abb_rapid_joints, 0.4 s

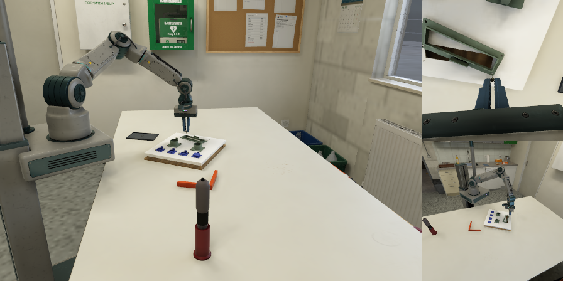R joints -38 64 -51 92 66 54 96, 634 71 70, 7 7 -99, -71 71 0, 6. Torso joints 547. Base. Camera -253 -1186 569, 60 72 -34, 77 -64 2
MoveAbsJ [-38.2,64.3,-51.0,92.0,66.5,53.6,96.4], vmax, fine, tool0;
g_MoveTo 5.8;
Set_torso [546.5];
Set_base [0.0,0.0,0.0];

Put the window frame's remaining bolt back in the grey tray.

MoveAbsJ [-36.4,60.2,-46.5,95.7,69.1,55.3,88.7], vmax, fine, tool0;
g_MoveTo 0.0;
